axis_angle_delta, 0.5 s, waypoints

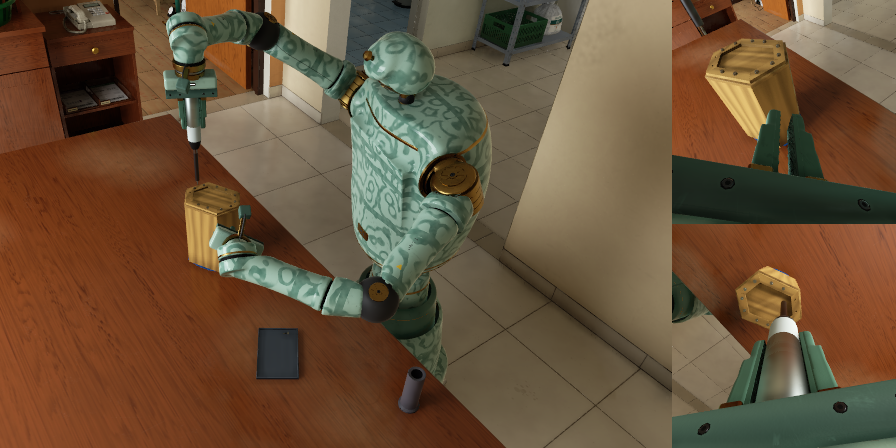R 561 -152 425, 0 0 -100, 99 -17 0, 31. L 516 20 217, -25 -88 -41, -82 42 -40, 9. Base. Camera 835 1080 1133, -38 -69 -62, -90 42 9

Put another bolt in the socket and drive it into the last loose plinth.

right position: 2.0 -2.1 -2.5; rotation: -0.57 -0.82 -0.02 0.3; gripper: 0.0
left position: -2.6 5.8 -5.2; rotation: 0.49 -0.75 -0.45 35.3; gripper: 1.0
base: 0.0 0.0 0.0
